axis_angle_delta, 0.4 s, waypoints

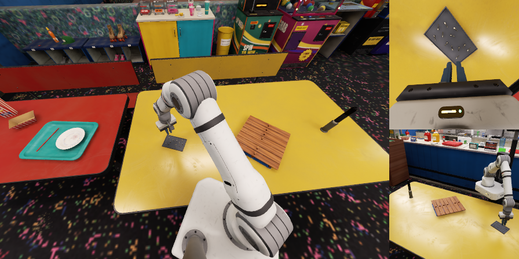R 363 511 88, 0 0 -100, -86 51 0, 11. Base. Head 22 55. Camera -10 178 785, 53 22 -82, 38 -92 0

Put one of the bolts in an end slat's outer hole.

position: -4.7 -0.9 -2.8; rotation: 0.16 -0.14 -0.98 23.7
base: 0.0 0.0 0.0
head: -0.1 0.0
